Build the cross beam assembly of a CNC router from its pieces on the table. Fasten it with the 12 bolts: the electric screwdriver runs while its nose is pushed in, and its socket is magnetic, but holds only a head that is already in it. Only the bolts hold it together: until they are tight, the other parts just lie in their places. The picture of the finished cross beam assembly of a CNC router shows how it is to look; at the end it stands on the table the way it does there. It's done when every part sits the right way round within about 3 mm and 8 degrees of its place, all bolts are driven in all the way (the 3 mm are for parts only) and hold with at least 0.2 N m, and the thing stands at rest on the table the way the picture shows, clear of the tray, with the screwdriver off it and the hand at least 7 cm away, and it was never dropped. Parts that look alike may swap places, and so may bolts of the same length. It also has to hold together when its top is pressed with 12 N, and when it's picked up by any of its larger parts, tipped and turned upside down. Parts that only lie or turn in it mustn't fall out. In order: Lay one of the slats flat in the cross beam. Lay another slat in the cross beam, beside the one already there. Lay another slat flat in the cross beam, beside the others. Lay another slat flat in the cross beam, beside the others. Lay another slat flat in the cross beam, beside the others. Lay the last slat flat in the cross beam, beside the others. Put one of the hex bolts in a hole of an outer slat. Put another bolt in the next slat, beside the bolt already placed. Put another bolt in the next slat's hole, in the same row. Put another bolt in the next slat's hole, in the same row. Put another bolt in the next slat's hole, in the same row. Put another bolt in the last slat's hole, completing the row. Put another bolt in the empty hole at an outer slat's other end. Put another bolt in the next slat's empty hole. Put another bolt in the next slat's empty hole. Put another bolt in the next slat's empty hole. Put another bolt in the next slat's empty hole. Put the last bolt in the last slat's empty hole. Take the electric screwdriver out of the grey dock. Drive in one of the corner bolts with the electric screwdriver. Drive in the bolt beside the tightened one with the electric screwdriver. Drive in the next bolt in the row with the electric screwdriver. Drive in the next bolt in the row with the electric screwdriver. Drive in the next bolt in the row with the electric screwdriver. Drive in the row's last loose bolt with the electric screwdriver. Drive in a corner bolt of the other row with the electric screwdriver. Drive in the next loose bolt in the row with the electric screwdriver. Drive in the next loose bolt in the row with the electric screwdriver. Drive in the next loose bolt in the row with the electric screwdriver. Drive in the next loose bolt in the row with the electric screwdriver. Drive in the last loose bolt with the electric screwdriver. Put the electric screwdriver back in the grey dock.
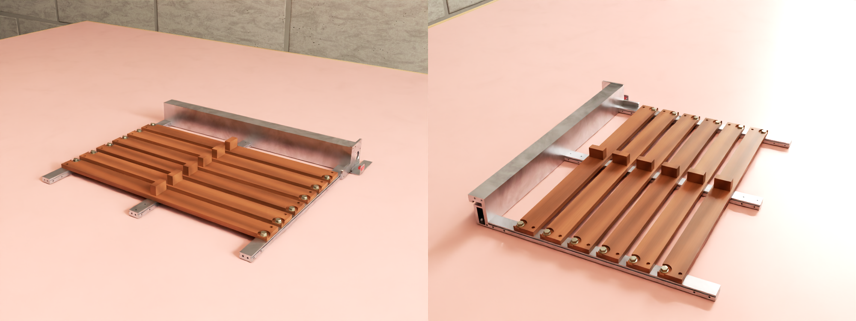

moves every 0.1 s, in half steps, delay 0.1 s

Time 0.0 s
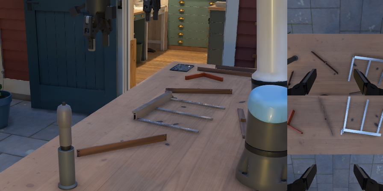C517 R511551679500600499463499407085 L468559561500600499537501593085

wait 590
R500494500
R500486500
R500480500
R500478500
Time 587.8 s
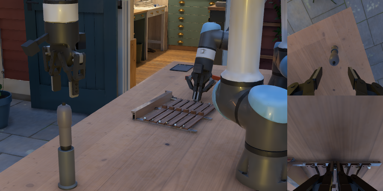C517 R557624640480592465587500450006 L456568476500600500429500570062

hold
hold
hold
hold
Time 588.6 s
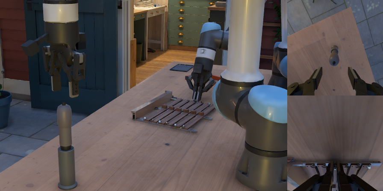C517 R557624640480592465587500450006 L456568476500600500429500570062

hold
hold
hold
hold
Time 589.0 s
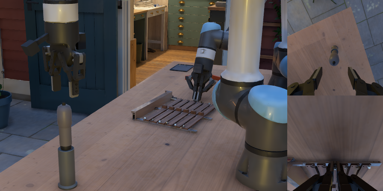C517 R557624640480592465587500450006 L456568476500600500429500570062

hold
hold
hold
hold
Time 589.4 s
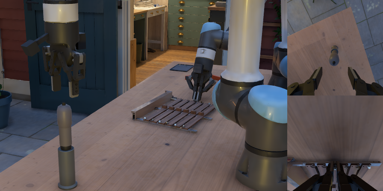C517 R557624640480592465587500450006 L456568476500600500429500570062

hold
hold
hold
hold
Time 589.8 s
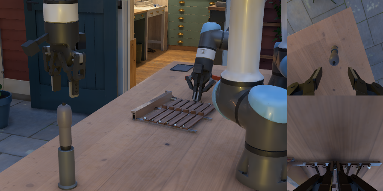C517 R557624640480592465587500450006 L456568476500600500429500570062

hold
hold
hold
hold
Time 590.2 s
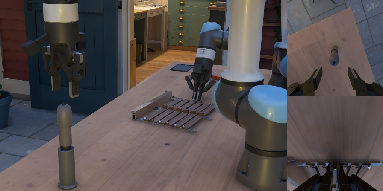C517 R557624640480592465587500450006 L456568476500600500429500570062

hold
hold
hold
hold
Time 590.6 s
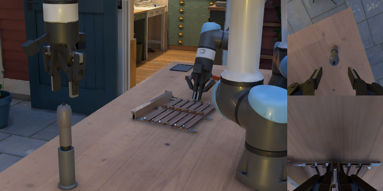C517 R557624640480592465587500450006 L456568476500600500429500570062

hold
hold
hold
hold
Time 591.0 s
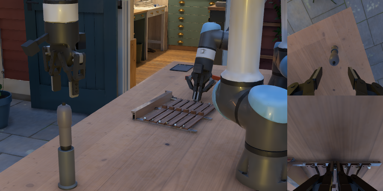C517 R557624640480592465587500450006 L456568476500600500429500570062

R500500500500500500514
R500500500500500500506
hold
hold
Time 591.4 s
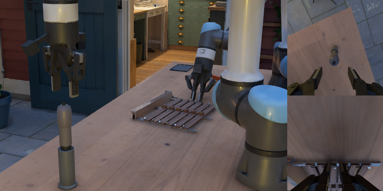C517 R557623640480592465587500450019 L456568476500600500429500570062

R500498500
R501490502
R501484502
R500478500
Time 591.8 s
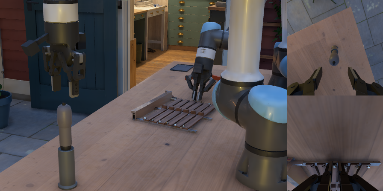C517 R557623640480592465587500450012 L456568476500600500429500570062

R499474507502500499500
R497464526504504498500
R496462553505508497500
R499470582510516493500
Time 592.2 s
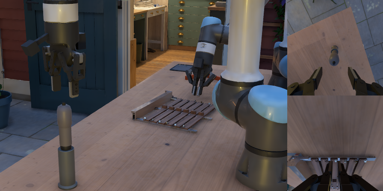C517 R557617643480592467586500449012 L456568476500600500429500570062

R501484601515522491500
R502492607517526490500
R503496609518530487508
R504498611521532483500
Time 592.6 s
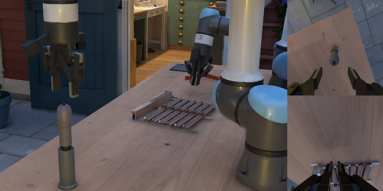C517 R557612663480596478577501437012 L456568476500600500429500570062

R504500611523534483500
R502502612522536481500
R500504613521538479500
R504506611519538475500
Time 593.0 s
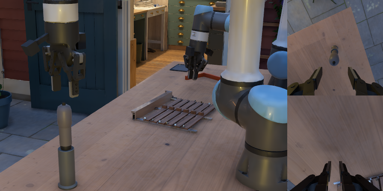C517 R557612687489599495559503420020 L456568476500600500429500570062

R504506613519540474500
R504504613518540472500
R507502614517540470500
R506498612514542469500
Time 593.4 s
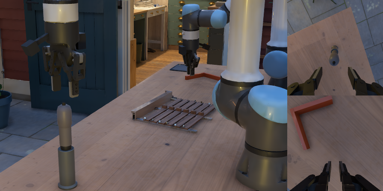C517 R558613711508599508535504406020 L456568476500600500429500570062

R504498611511542468500
R501500610509540467500
R500502608506540466500
R501500610504540465500
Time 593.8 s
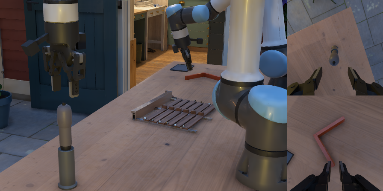C517 R559613734533594508506507400020 L456568476500600500429500570062

R502500607500538467500
R501502610497538470500
R501504610495536471500
R502500607494534472500
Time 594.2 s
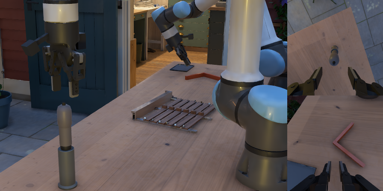C517 R559612761557582493475508403020 L456568476500600500429500570062

R502500607492532473500
R502502607491532476500
R502506607489530476500
R500506604489526481500
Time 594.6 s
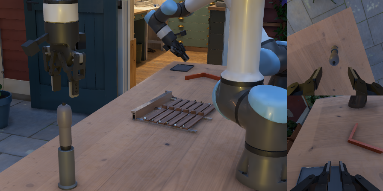C517 R560612784567570473454509411020 L456568476500600500429500570062

R501512597488522484500
R502516583491518486500
R502524565493512490500
R501528544495508494500
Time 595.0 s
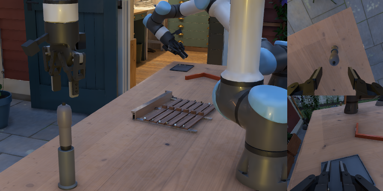C517 R560613802568561459443508418020 L456568476500600500429500570062

R502532528496504495500
R499526512
R499516503
R500506500
